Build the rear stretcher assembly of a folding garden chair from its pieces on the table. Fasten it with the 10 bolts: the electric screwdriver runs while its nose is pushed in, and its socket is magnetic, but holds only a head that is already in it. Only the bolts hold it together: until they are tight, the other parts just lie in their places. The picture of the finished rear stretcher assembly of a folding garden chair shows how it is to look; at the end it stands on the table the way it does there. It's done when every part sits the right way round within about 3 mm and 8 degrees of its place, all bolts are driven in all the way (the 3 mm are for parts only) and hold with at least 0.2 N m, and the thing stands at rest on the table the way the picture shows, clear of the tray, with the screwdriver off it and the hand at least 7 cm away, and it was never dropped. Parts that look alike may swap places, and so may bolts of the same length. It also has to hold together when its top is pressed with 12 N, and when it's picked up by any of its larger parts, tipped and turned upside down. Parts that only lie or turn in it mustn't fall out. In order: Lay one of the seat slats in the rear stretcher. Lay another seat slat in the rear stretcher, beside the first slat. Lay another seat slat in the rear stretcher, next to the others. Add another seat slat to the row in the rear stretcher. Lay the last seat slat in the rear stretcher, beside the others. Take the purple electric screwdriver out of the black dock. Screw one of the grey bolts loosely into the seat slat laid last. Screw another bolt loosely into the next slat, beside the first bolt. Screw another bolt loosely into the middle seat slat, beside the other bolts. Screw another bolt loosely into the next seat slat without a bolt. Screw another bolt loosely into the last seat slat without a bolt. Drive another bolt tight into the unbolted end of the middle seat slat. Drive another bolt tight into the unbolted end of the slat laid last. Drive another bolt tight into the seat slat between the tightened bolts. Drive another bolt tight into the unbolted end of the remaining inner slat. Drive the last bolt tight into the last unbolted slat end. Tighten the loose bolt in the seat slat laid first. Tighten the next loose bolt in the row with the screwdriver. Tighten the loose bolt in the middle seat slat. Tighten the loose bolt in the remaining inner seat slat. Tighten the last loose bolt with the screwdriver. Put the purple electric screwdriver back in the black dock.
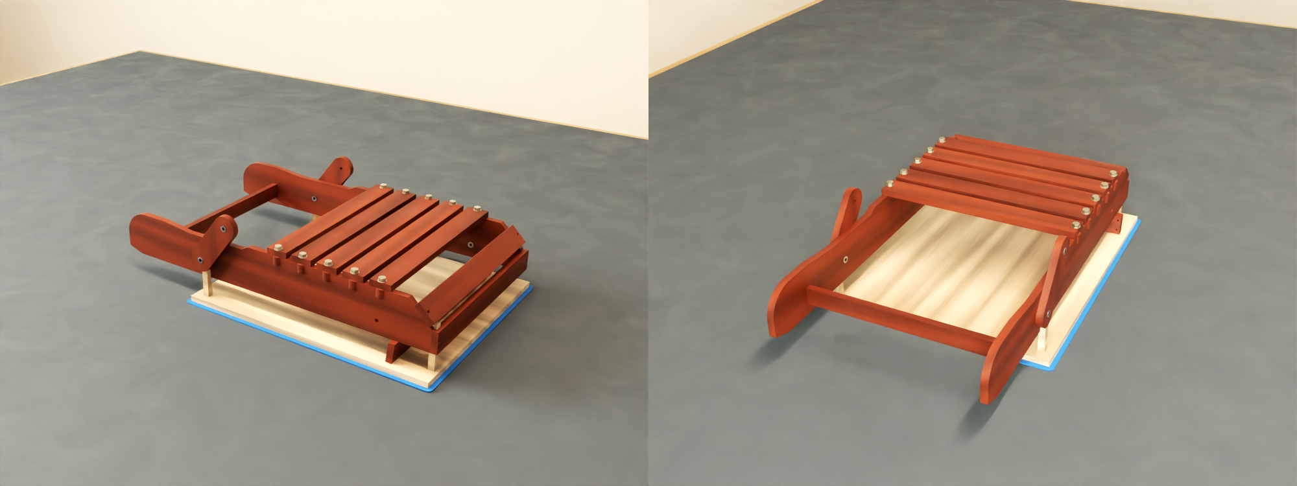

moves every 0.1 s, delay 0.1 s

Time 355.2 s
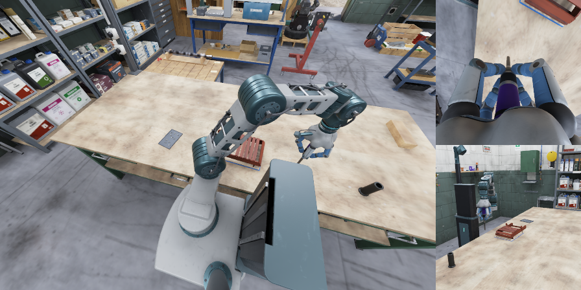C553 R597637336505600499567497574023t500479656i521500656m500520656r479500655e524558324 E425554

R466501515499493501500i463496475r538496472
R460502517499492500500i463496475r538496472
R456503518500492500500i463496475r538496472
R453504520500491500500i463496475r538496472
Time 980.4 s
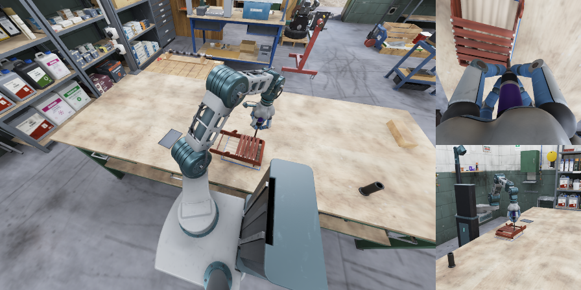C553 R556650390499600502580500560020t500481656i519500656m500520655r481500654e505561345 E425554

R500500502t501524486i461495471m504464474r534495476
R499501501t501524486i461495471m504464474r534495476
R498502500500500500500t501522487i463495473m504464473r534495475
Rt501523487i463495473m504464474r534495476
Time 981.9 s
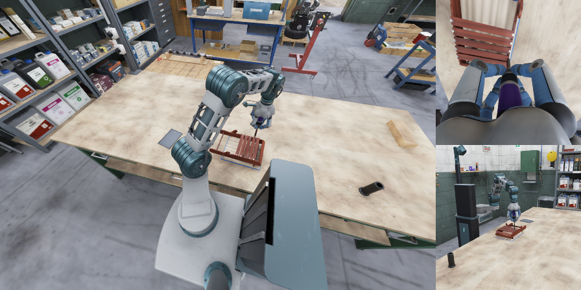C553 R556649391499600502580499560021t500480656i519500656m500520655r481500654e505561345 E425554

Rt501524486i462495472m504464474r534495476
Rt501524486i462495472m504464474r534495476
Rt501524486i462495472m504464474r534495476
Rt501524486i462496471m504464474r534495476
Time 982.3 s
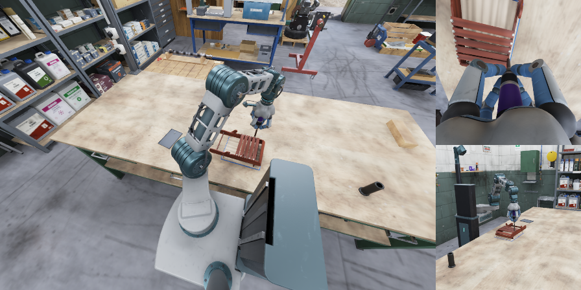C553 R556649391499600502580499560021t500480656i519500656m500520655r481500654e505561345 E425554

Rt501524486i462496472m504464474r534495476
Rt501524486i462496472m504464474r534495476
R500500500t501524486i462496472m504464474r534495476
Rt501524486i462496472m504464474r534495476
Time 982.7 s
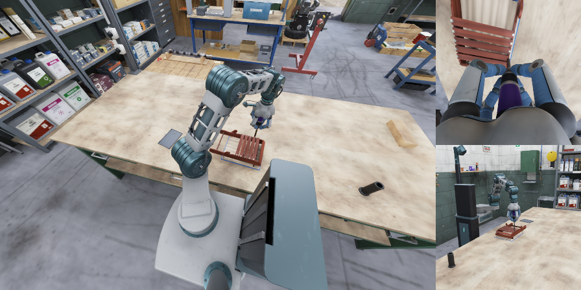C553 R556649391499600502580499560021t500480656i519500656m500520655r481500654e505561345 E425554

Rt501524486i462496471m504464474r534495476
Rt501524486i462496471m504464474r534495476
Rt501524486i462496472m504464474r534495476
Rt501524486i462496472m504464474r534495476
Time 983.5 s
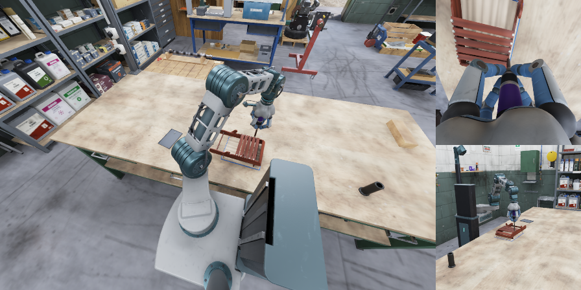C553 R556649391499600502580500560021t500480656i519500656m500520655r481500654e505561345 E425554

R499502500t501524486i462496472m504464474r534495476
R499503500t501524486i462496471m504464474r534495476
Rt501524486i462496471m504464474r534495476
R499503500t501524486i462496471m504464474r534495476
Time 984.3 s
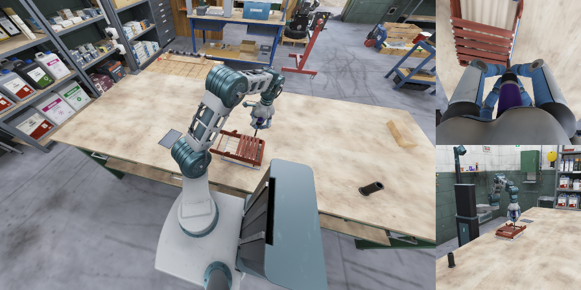C553 R556650391499600502580499560021t500480656i519500656m500520655r481500654e505561345 E425554

R502502500t501524486i462496472m504464474r534495476
Rt501523486i462496472m504464474r534495476
R500503501t501523486i462496472m504464474r534495476
R499503502t501524486i462496472m504464474r534495476
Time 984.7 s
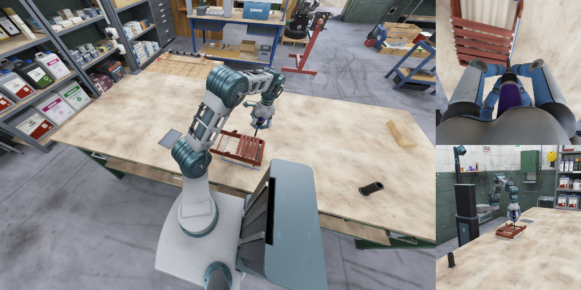C553 R557649391499600502580499560021t500480656i519500656m500520655r481500654e506561345 E425554

R498502502t501524486i462496472m504464474r534495476
R498502501t501524486i462496471m504464474r534496476
R498502499t501524486i461496471m504464474r534496476
R499503498t501524486i461496471m504464474r534496476
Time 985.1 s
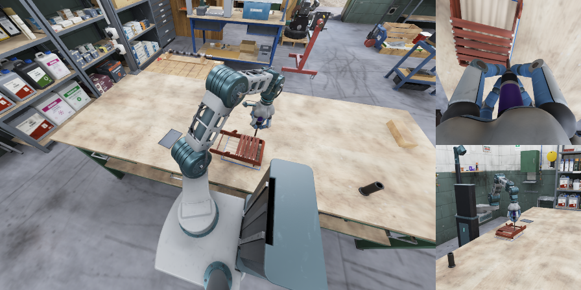C553 R556649391499600502580499560021t500480656i519500656m500520655r481500654e505561345 E425554

R500503499t501524486i462496472m504464474r534496476
R501504500t501524486i462496472m504464474r534496476
Rt501524486i462496472m504464474r534496476
Rt501523486i462496471m504464474r534496476
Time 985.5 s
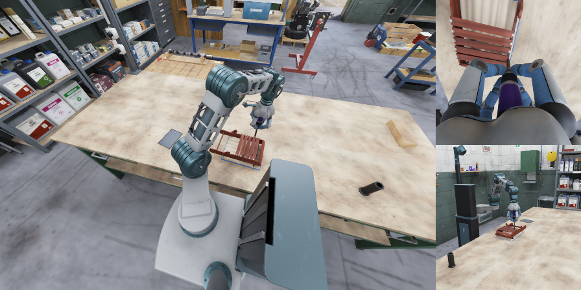C553 R556650391499600502580499560021t500480656i519500656m500520655r481500654e505561345 E425554

Rt501523486i462496471m504464474r534496476
Rt501523486i462496472m504464474r534496476
Rt501524485i462496471m504464474r534496476
Rt501524485i462496471m504464474r534496476
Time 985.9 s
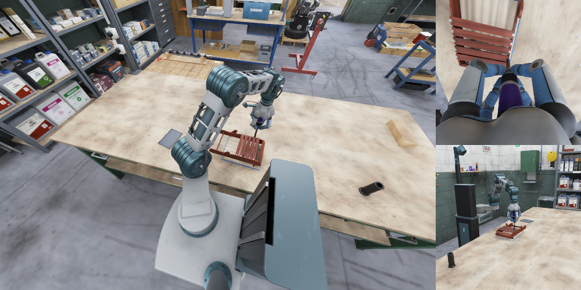C553 R556650391499600502580500560021t500480656i519500656m500520655r481500654e506561345 E425554

R500501500t501524486i462496471m504464474r534496476
R500500500t501524486i462496471m504464474r534496476
R500498500t501524486i462496471m504464474r534496476
R500497500t501524486i462496471m504464474r534496476
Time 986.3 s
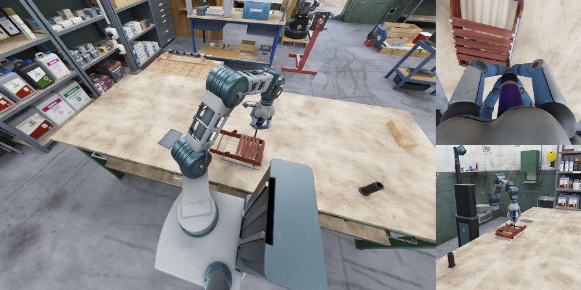C553 R556650391499600502580500560021t500480656i519500656m500520655r481500654e506561345 E425554

Rt501524486i461496471m504464474r534496476
Rt501524486i461496471m504464474r534496476
Rt501524486i461496471m504464474r534496476
Rt501524486i461496471m504463474r534496476
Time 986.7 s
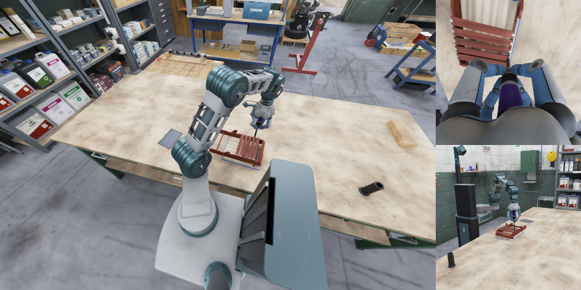C553 R556650391499600502580500560021t500480656i519500656m500520655r481500654e505561345 E425554

Rt501524486i461496471m504463474r534496476
Rt501524486i461496471m504463474r534496476
Rt501524486i461496471m504463474r534496476
Rt501524486i461496471m504463474r534496476
Rt501524486i461496471m504463474r534496476
Rt501524486i461496471m504463474r534496476
Rt501524485i461496470m504463473r534496475
Rt501524485i461496470m504463473r534496475
Rt501524486i461496471m504463474r534496476
Rt501524486i461496471m504463474r534496476
Rt501524486i461496471m504463474r534496476
Rt501524485i461496470m504463473r534496475
Rt501524485i461496470m504463473r534496475
Rt501524486i461496471m504463474r534496476
Rt501524486i461496471m504463474r534496476
Rt501524486i461496471m504463474r534496476
Rt501524485i461496470m504463473r534496476
Rt501524485i461496470m504463473r534496476
Rt501524486i461496471m504463474r534496476
Rt501524486i461496471m504463474r534496476
Rt501524486i461496471m504463474r534496476
Rt501524485i461496470m504463473r534496476
Rt501524485i461496470m504463473r534496476
Rt501524486i461496471m504463474r534496476
Rt501524486i461496471m504463474r534496476
Rt501524486i461496471m504463474r534496476
Rt501524485i461496470m504463473r534496476
Rt501524485i461496470m504463473r534496476
Rt501524485i461496470m504463473r534496476
Rt501524486i461496471m504463474r534496476
R500500500t501524486i461496471m504463474r534496476
R500501500t501524485i461496470m504463473r534496476
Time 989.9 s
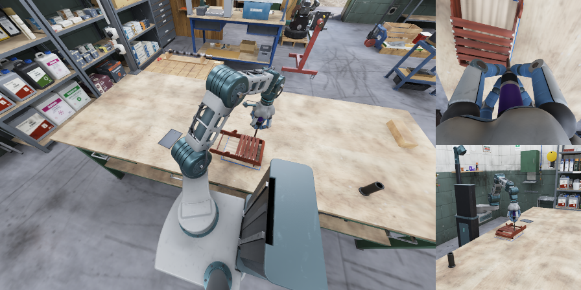C553 R556650391499600502580500560021t500480656i519500656m500520656r481500654e505561345 E425554

Rt501524485i461496470m504463473r534496476
R500500499t501524485i461496470m504463473r534496476
R501500499t501524486i461496471m504463474r534496476
Rt501524486i462496471m504463473r534496476
R500500501t501524486i461496471m504463473r534496476
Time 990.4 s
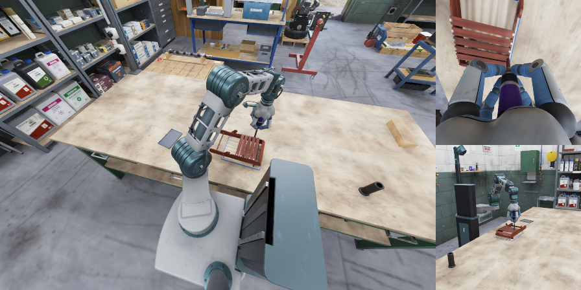C553 R557650391499600502580500560021t500480655i519500656m500520655r481500654e506561345 E425554

Rt501524486i461496471m504463473r534496476
R499500501t501524486i461496470m504463473r534496476
R498500500t501524486i461496470m504463473r534496476
R498500499t501524486i461496470m504463473r534496476
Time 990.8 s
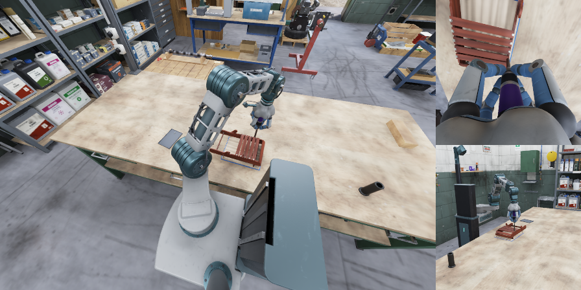C553 R556650391499600502580500560021t500480656i519500656m500520655r481500654e506561345 E425554

Rt501524485i461496470m504463473r534496476
R501499498t501524485i461496470m504463473r534496476
Rt501524486i461496471m504463473r534496476
R502499499t501524486i461496471m504463473r534496476
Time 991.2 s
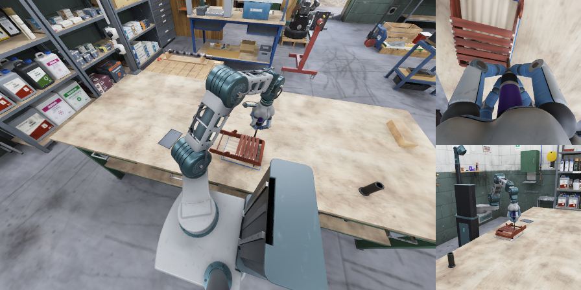C553 R556650390499600502580500560021t500480655i519500656m500520655r481500654e505561345 E425554

R501499500t501524485i461496471m504463473r534496476
R499500500t501524485i462496471m504463473r534496476
Rt501524486i461496471m504463473r534496476
Rt501524486i461496471m504463473r534496476
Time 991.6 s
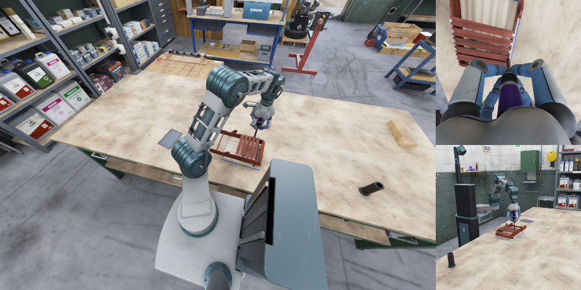C553 R556650391499600502580500560021t500480655i519500656m500520655r481500654e506561345 E425554

R500500500t501524485i461496470m504463473r534496476
Rt501524486i461496471m504463473r534496476
Rt501524486i461496471m504463473r534496476
Rt501524486i461496471m504463473r534496476
Rt501524486i461496471m504463473r534496476
Rt501524486i461496471m504463473r534496476
R500501500t501524486i461496471m504463473r534496476
R500502500t501524486i461496471m504463473r534496476
R500504500t501524486i462496471m504463473r534496476
R500506500t501524486i462496471m504463473r534496476
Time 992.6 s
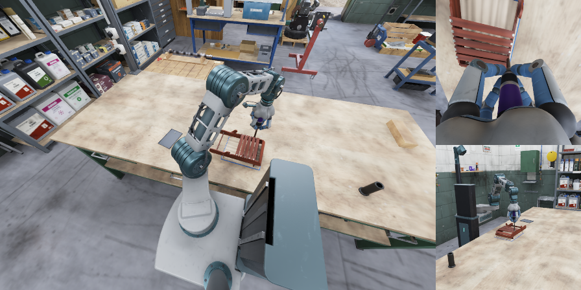C553 R556650391499600502580499560021t500480656i519500656m500520655r481500654e506561345 E425554

Rt501524486i462496471m504463473r534496476
Rt501523486i461496471m504463473r534496476
Rt501523486i462496471m504463473r534496476
Rt501524486i462496471m504463473r534496476
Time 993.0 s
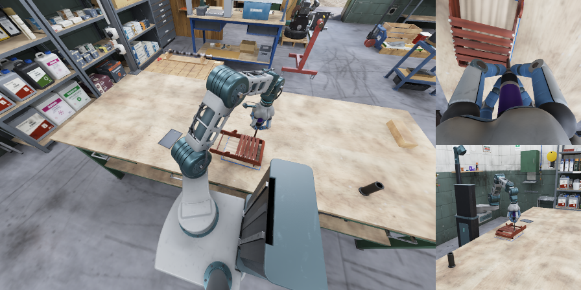C553 R556651391499600502580499560021t500480655i519500656m500520655r481500654e506561345 E425554

R499504500t501524486i462496471m504463473r534496476
Rt501524486i461496471m504463473r534496476
Rt501524486i461496471m504463473r534496476
R500504500t501524486i462496471m504463473r534496476
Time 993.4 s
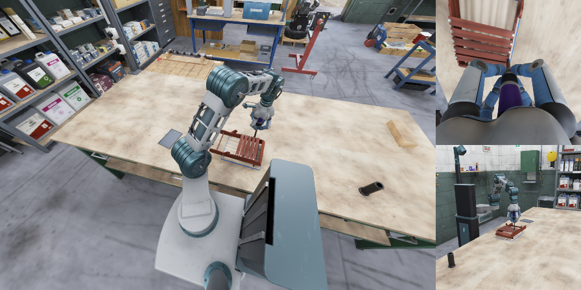C553 R556651391499600502580499560021t500480655i519500656m500520655r481500654e506561345 E425554

Rt501524486i462496471m504463473r534496476
Rt501523486i462496471m504463473r534496476
Rt501523486i461496471m504463473r534496476
Rt501524486i461496471m504463473r534496476
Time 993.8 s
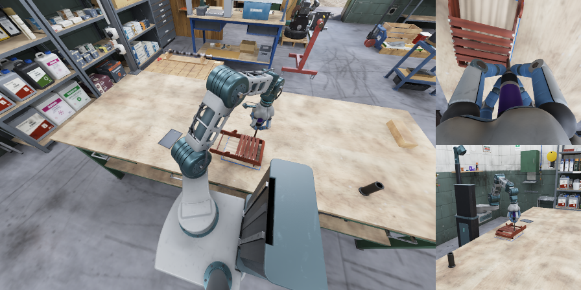C553 R556651391499600502580499560021t500480655i519500656m500520655r481500654e506562345 E425554

Rt501524486i462496471m504463473r534496476
Rt501524486i462496471m504463473r534496476
R500504500t501523486i462496471m504463473r534496476
Rt501523486i461496471m504463473r534496476
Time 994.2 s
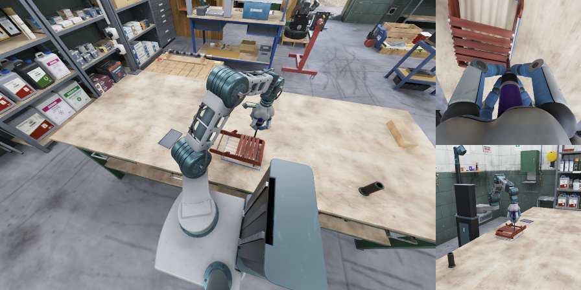C553 R556651391499600502580499560021t500480655i519500656m500520655r481500654e506562345 E425554

Rt501524486i461496471m504463473r534496476
Rt501524486i462496471m504463473r534496476
R500504499t501524486i462496471m504463473r534496476
Rt501523486i462496471m504463473r534496476
